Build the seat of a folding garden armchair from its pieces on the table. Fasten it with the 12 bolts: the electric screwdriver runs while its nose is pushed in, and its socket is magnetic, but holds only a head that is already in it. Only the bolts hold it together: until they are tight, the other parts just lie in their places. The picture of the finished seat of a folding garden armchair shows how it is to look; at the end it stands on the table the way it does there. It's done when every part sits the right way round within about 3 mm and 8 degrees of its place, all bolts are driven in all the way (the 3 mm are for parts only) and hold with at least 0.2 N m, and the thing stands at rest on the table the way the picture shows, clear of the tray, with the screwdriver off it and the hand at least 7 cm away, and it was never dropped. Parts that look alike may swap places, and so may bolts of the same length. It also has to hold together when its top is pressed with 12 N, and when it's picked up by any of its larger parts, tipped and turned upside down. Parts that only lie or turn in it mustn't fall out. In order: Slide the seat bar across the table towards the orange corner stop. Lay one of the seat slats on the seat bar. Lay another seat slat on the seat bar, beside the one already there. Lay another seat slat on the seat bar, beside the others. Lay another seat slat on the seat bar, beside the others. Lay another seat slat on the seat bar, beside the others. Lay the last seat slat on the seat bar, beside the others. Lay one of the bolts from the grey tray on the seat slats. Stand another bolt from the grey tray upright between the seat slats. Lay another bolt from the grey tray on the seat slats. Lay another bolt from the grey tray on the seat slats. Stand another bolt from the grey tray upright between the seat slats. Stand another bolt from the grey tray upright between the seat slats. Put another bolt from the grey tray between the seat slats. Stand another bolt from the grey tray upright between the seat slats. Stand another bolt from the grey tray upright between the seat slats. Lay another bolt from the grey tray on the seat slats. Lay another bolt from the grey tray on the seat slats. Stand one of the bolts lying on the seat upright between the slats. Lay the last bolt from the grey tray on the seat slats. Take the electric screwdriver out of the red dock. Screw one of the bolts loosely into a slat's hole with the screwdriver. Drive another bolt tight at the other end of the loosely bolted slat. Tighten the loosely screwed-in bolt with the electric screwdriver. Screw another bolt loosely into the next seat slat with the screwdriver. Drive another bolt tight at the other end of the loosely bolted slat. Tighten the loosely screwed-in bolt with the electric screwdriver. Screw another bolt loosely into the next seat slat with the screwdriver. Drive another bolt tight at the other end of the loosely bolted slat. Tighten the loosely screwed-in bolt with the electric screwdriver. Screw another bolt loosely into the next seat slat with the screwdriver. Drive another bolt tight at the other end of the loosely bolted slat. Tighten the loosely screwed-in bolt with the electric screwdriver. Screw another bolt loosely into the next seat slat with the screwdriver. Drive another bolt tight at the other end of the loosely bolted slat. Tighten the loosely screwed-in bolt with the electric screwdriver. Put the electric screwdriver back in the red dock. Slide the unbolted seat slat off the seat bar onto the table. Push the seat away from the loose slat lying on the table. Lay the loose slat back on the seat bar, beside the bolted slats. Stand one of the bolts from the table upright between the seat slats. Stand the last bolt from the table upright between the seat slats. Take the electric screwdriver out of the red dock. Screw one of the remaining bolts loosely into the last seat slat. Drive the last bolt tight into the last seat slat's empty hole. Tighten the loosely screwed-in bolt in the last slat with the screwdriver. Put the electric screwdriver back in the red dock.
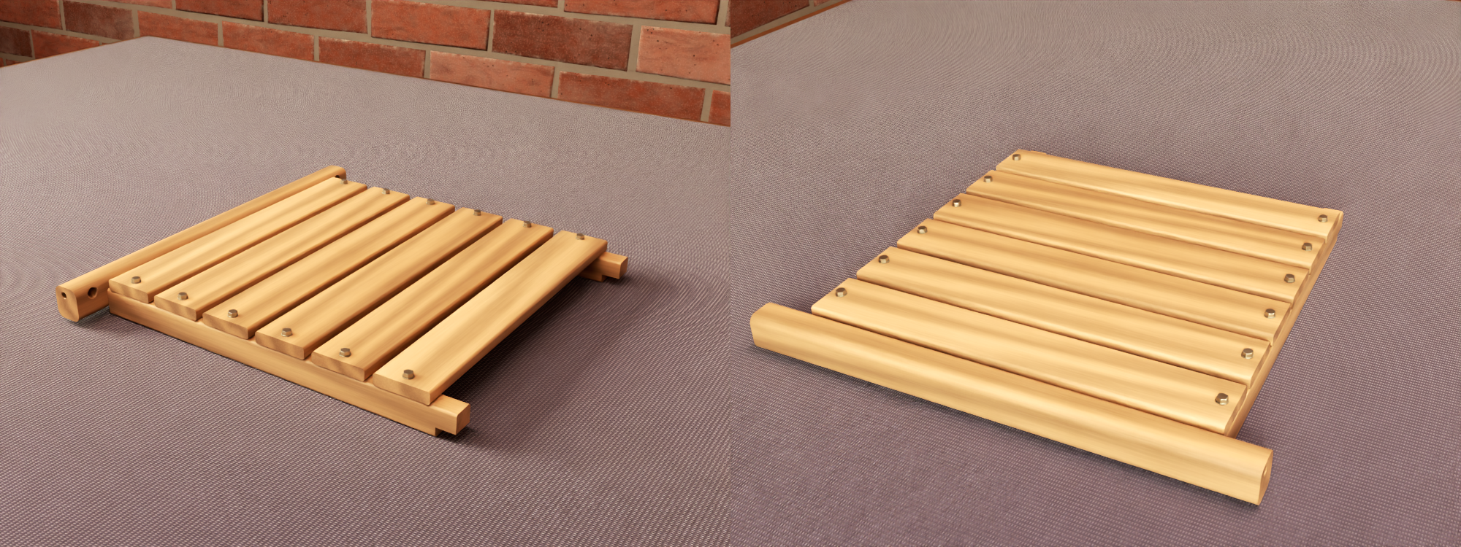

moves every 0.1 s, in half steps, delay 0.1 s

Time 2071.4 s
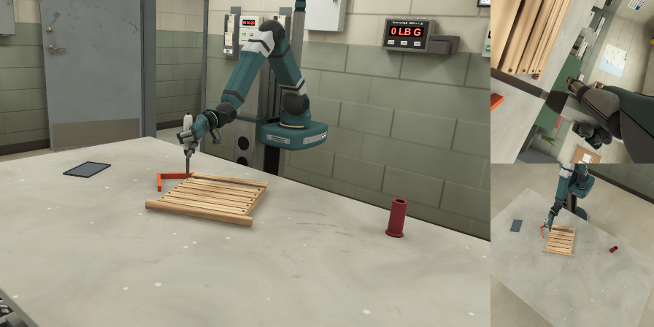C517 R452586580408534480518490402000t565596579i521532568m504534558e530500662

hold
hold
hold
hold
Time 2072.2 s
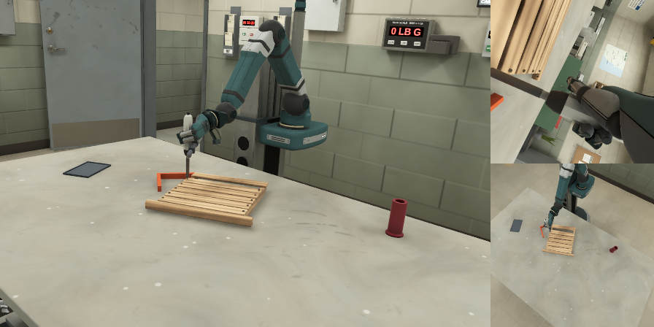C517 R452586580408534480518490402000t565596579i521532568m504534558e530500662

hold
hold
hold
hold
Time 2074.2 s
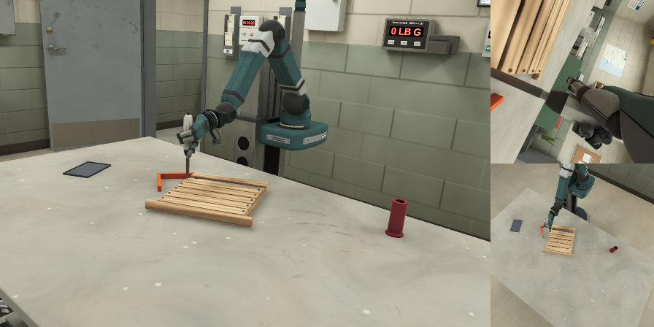C517 R452586580408534479518490402000t565596579i521532568m504534558e530500662

hold
hold
hold
hold
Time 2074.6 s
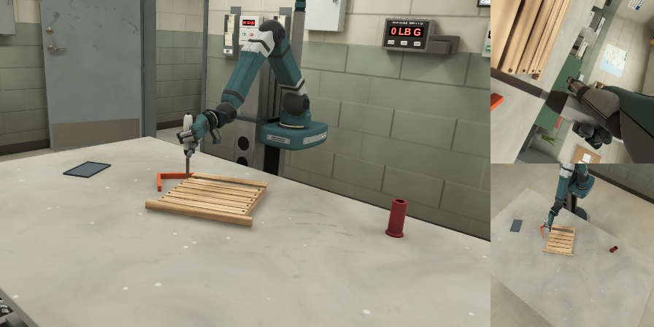C517 R452586580408534480518490402000t565596579i521532568m504534558e530500662

hold
R500506502
R500504502
R498504502
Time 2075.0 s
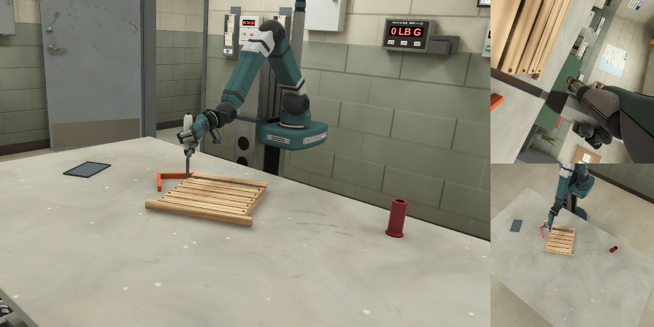C517 R452586580408534479518490402000t565596579i521532568m504534558e530500662

R498504502
R498502502
R498500502
R498500500
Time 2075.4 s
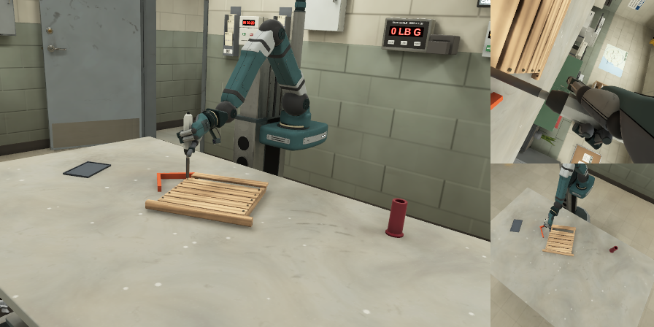C517 R452585580408534480518490402000t565596579i521532568m504534558e530500663

R498498500
R500498500
R500496500
R500494500
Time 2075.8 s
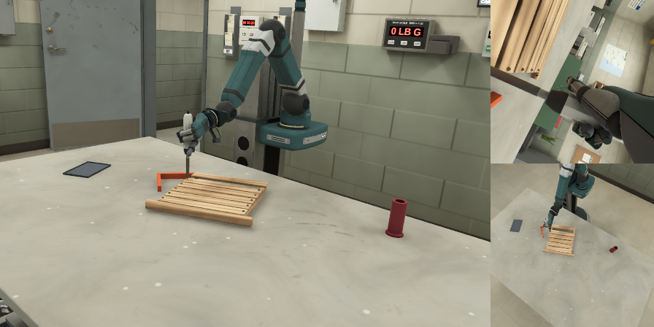C517 R452585580408534480518490402000t565596579i521532568m504534558e530500663

hold
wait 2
R500498500
hold
hold
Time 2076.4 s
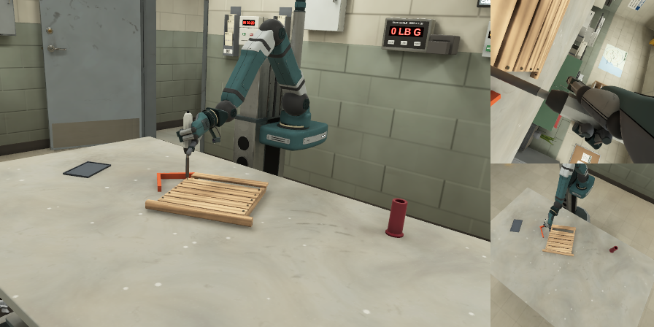C517 R452584580408533480518490402000t565596579i521532568m504534558e530499663

hold
hold
hold
hold
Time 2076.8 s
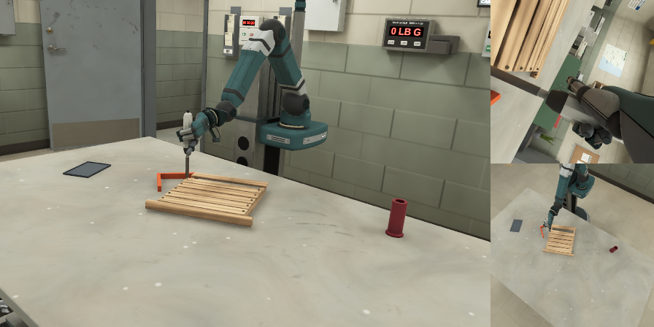C517 R452584580408533480518490402000t565596579i521532568m504534558e530499663

hold
hold
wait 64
R500498498
R500498496
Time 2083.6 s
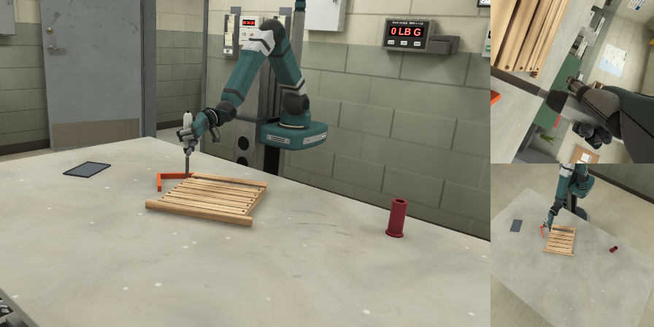C517 R452584580408533480518490402000t565596579i521532568m504534558e530499663

R500500496
hold
hold
R502500500
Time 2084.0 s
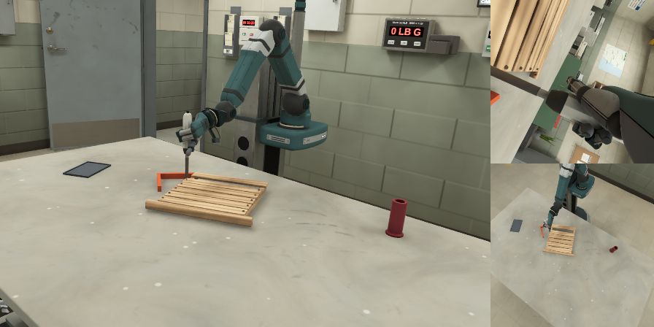C517 R452584579408533479518490402000t565596579i521532568m504534558e530500663

hold
hold
R502502500
hold
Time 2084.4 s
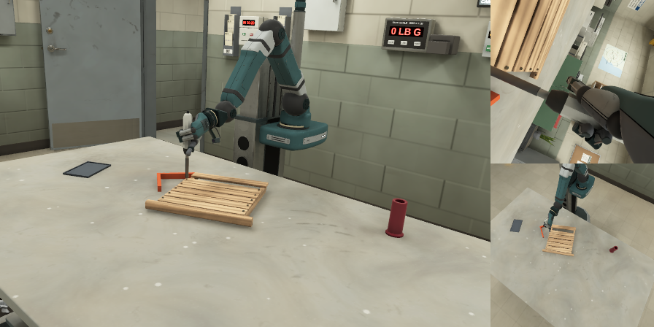C517 R452585579408533479518490402000t565596579i521532568m504534558e530500663

R502502500
hold
hold
hold
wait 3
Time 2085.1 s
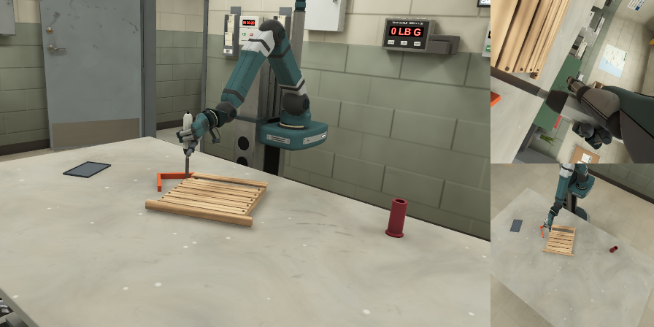C517 R452585579408533479518490402000t565596579i521532568m504534558e530500663

hold
hold
hold
hold
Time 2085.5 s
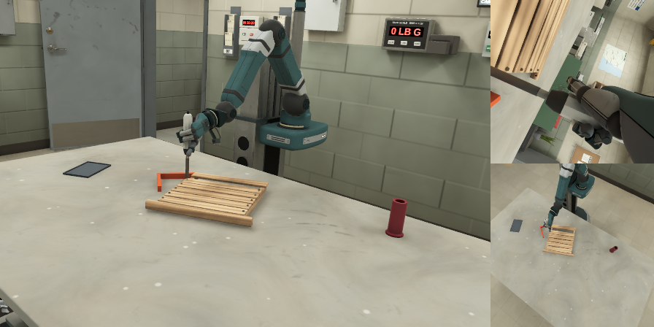C517 R452585579408533479518490402000t565596579i521532568m504534558e530500663

hold
hold
hold
hold
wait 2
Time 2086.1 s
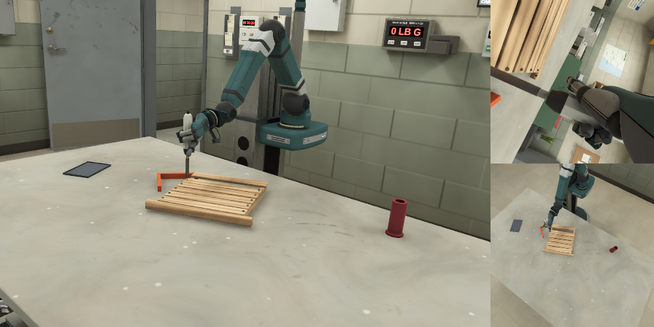C517 R452585579408533479518490402000t565596579i521532568m504534558e530500663

hold
hold
hold
hold
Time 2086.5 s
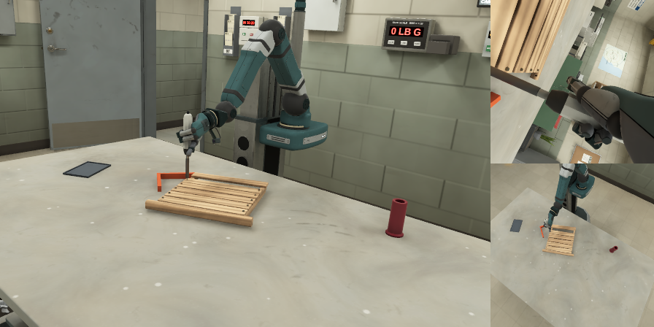C517 R452585579408533479518490402000t565596579i521532568m504534558e530500663

hold
hold
hold
hold
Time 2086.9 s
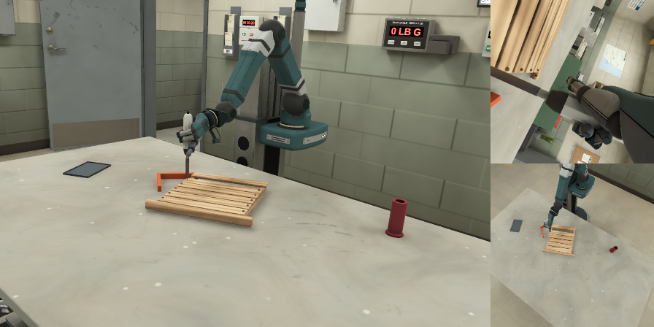C517 R452585579408533479518490402000t565596579i521532568m504534558e530500663

hold
hold
hold
hold
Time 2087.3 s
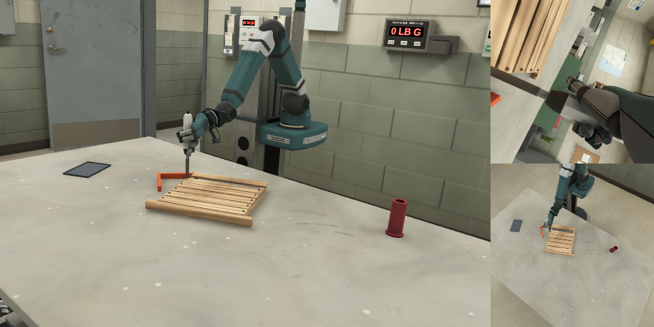C517 R452585579408533479518490402000t565596579i521532568m504534558e530500663

hold
hold
hold
hold
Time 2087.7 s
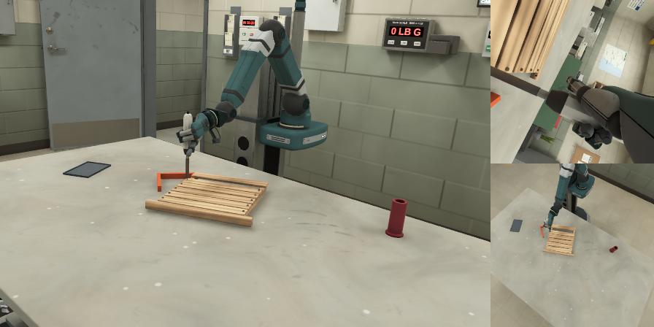C517 R452585579408533479518490402000t565596579i521532568m504534558e530500663

hold
hold
hold
hold
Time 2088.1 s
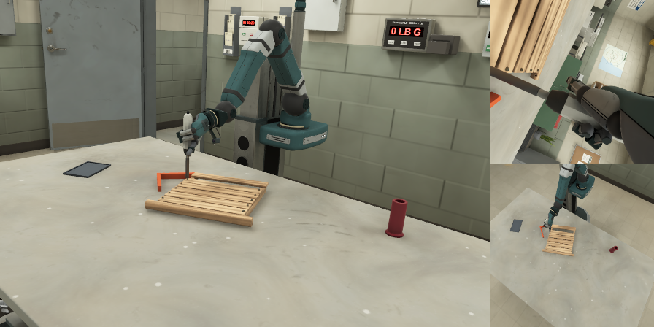C517 R452585579408533479518490402000t565596579i521532568m504534558e530500663

hold
hold
hold
hold
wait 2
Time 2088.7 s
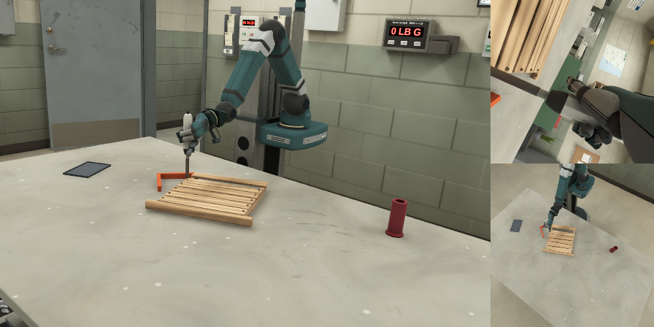C517 R452585579408533479518490402000t565596579i521532568m504534558e530500663

hold
hold
hold
hold
hold
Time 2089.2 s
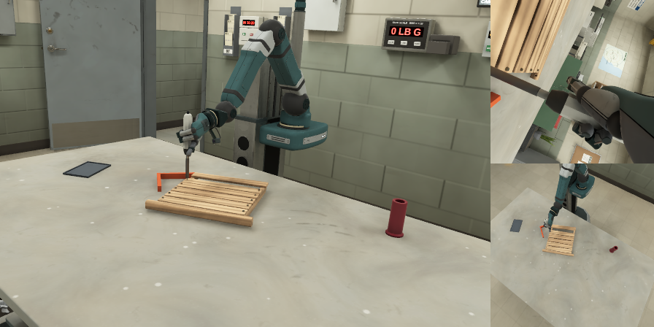C517 R452585579408533479518490402000t565596579i521532568m504534558e530500663

hold
hold
hold
hold
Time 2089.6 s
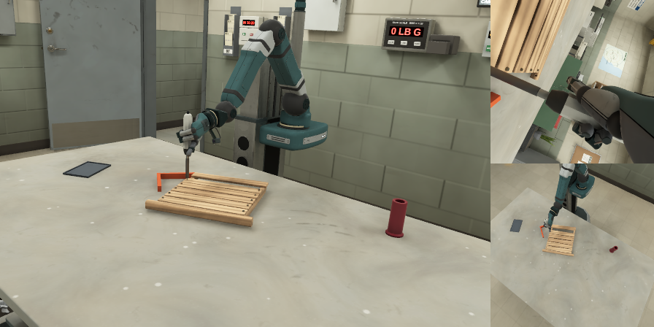C517 R452585579408533479518490402000t565596579i521532568m504534558e530500663

hold
hold
hold
hold
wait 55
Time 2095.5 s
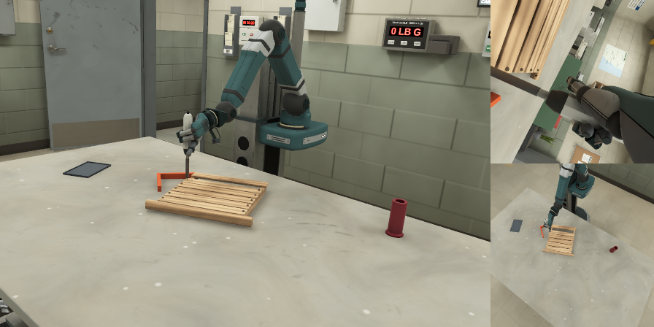C517 R452585579408533479518490402000t565596579i521532568m504534558e530500663

hold
hold
hold
hold
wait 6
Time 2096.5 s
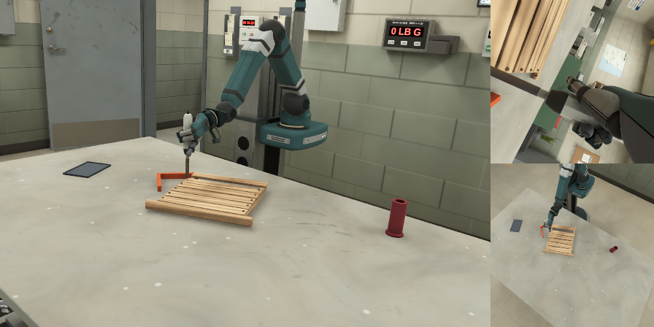C517 R452585579408533479518490402000t565596579i521532568m504534558e530500663

hold
hold
hold
hold
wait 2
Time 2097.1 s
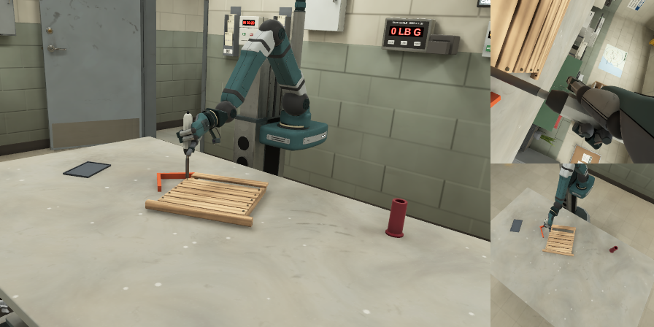C517 R452585579408533479518490402000t565596579i521532568m504534558e530500663

hold
hold
hold
hold
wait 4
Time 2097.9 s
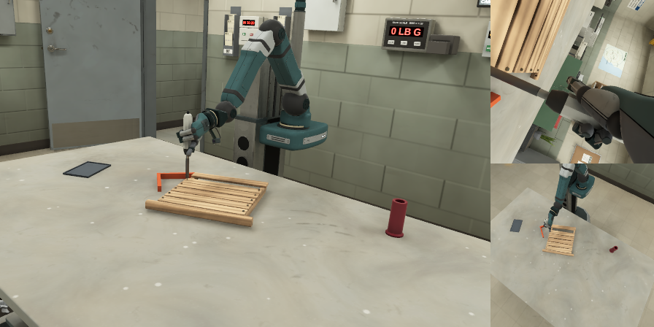C517 R452585579408533479518490402000t565596579i521532568m504534558e530500663

hold
hold
hold
hold
hold
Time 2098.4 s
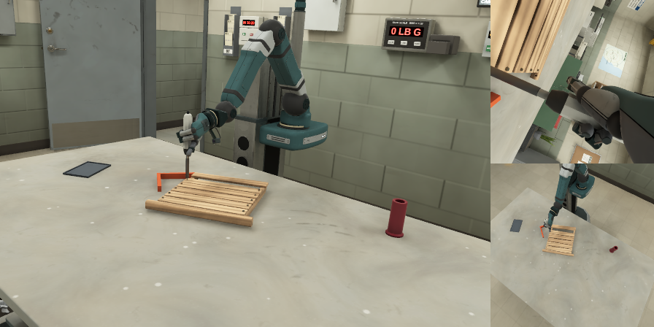C517 R452585579408533479518490402000t565596579i521532568m504534558e530500663

R500498500
R500496500
R500496502
R502496502
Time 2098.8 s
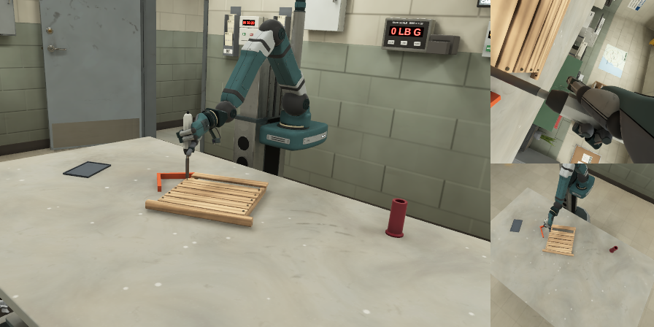C517 R452585579408533479518490402000t565596579i521532568m504534558e530500663

hold
R502500498
hold
R500502500
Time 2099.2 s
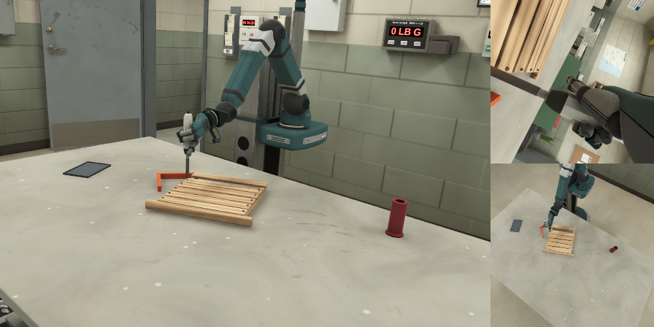C517 R452585579408533479518490402000t565596579i521532568m504534558e530500663

hold
hold
R500502500
hold
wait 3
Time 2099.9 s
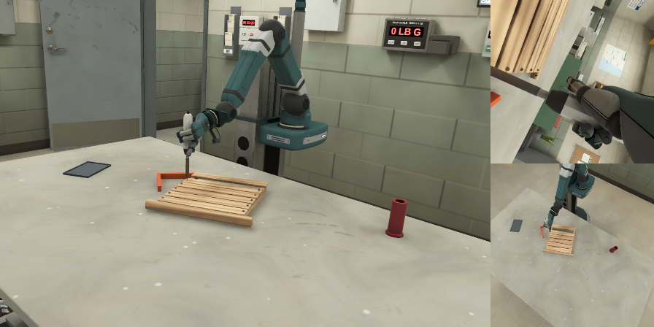C517 R452585579408533479518490402000t565596579i521532568m504534558e530500663

hold
hold
hold
hold
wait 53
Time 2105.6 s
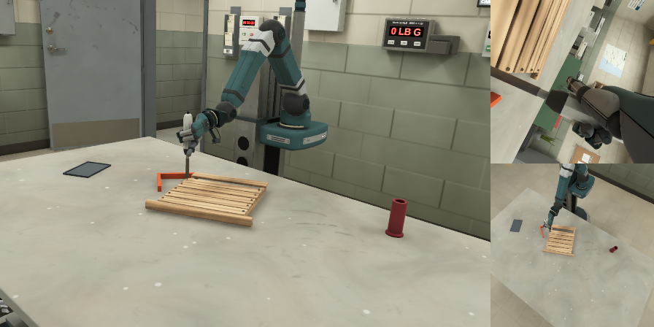C517 R452585579408533479518490402000t565596579i521532568m504534558e530500663

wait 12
R502504500
R502506500
R500508500
hold
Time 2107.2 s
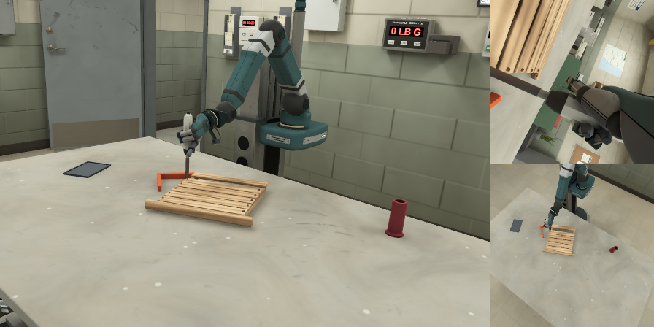C517 R452585579408533479518490402000t565596579i521532568m504534558e530500663

R500506500
R502508500
hold
hold
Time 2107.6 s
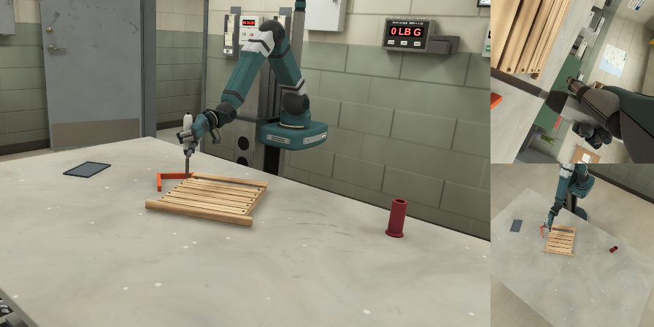C517 R452586579408533479518490402000t565596579i521532568m504534558e530500662

hold
R500508500
hold
hold
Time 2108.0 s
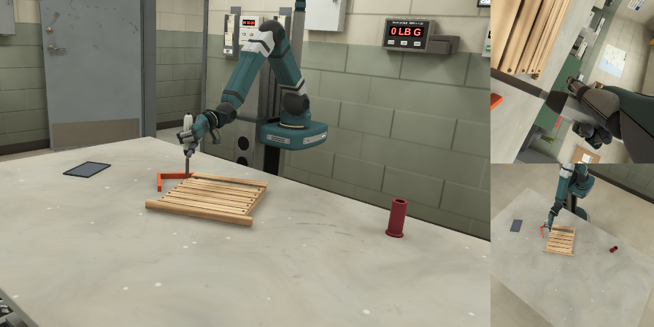C517 R452586579408534479518490402000t565596579i521532568m504534558e530500662

hold
R500508502500500500500
hold
hold
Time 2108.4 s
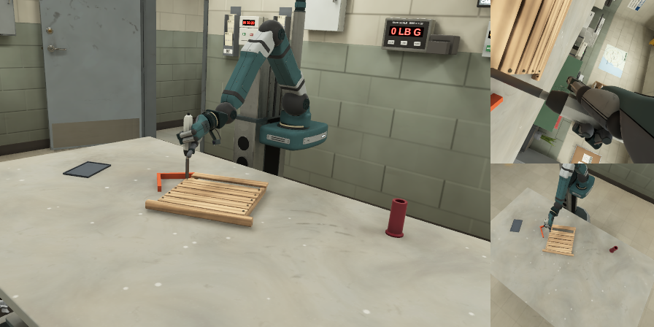C517 R452586579408534479518490402000t565596579i521532568m504534558e530500662

hold
hold
R500508500
hold
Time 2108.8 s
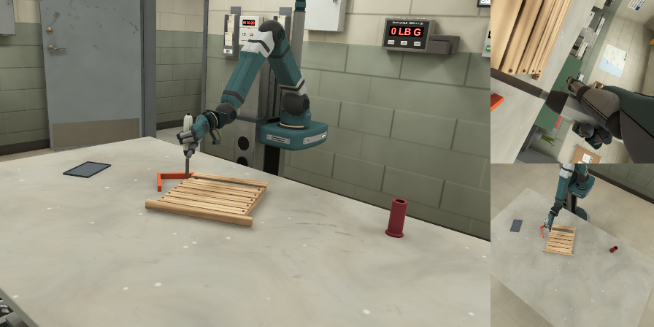C517 R452586579408534479518490402000t565596579i521532568m504534558e530500662

R500508500
hold
R500508502
hold
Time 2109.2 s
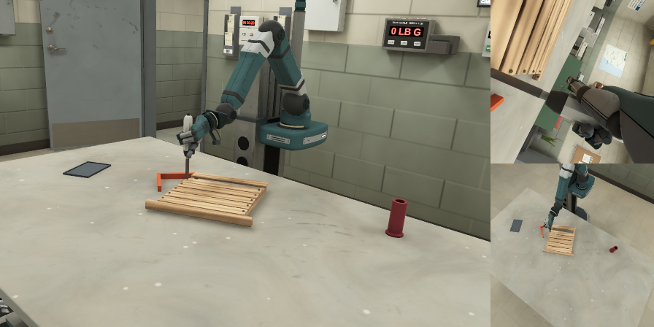C517 R452587579408534479518490402000t565596579i521532568m504534558e530501662

hold
hold
R500508500
hold
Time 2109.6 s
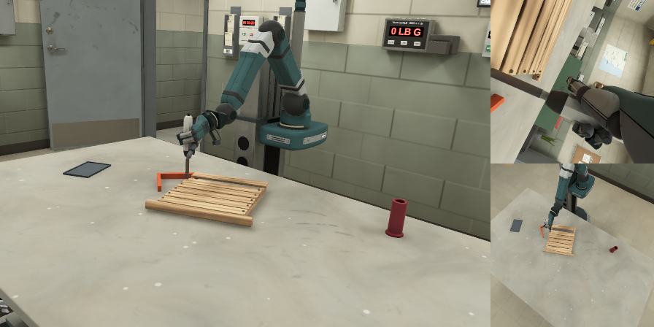C517 R452587579408534479518490402000t565596579i521532568m504534558e530501662

hold
R500508502
hold
hold
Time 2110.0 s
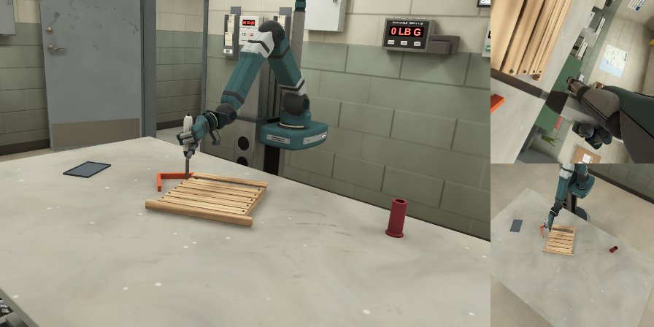C517 R452587579408534479518490402000t565596579i521532568m504534558e529501662

hold
hold
hold
hold
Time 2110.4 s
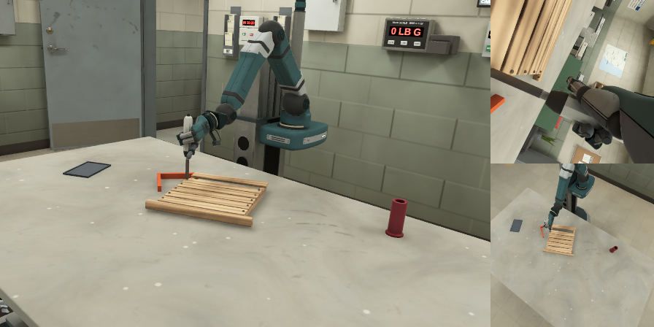C517 R452587579408534479518490402000t565596579i521532568m504534558e529501662

R500508500
hold
hold
hold
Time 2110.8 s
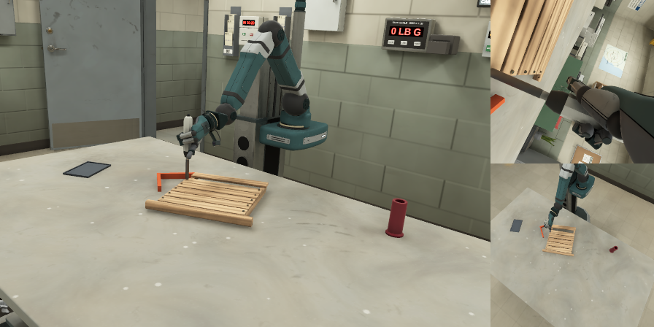C517 R452587579408534479518490402000t565596579i521532568m504534558e529501662

hold
hold
hold
hold
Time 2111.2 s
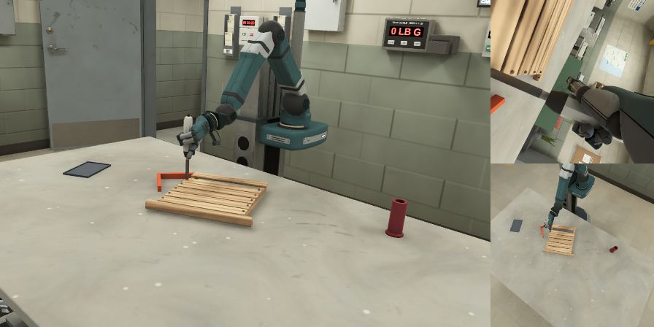C517 R452587579408534479518490402000t565596579i521532568m504534558e529501662

hold
hold
hold
hold
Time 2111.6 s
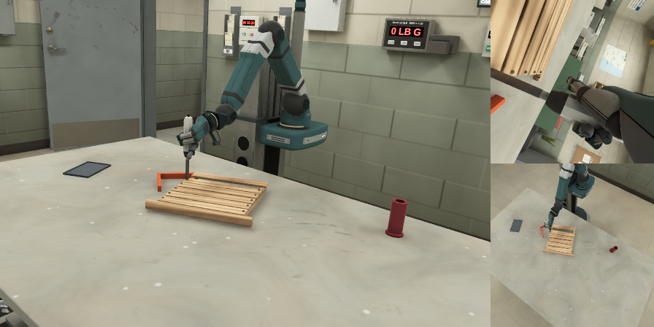C517 R452587579408534479518490402000t565596579i521532568m504534558e529501662

hold
hold
hold
R500508502
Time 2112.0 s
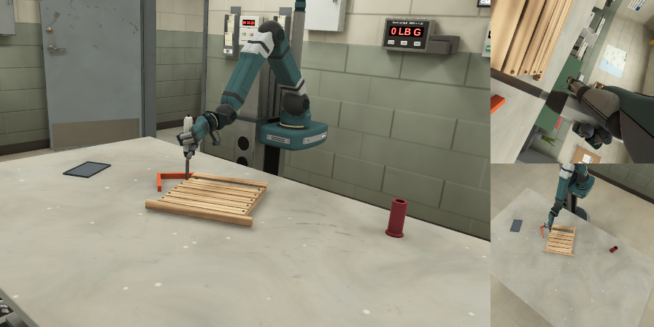C517 R452587579408534479518490402000t565596579i521532568m504534558e529501662

hold
hold
hold
hold
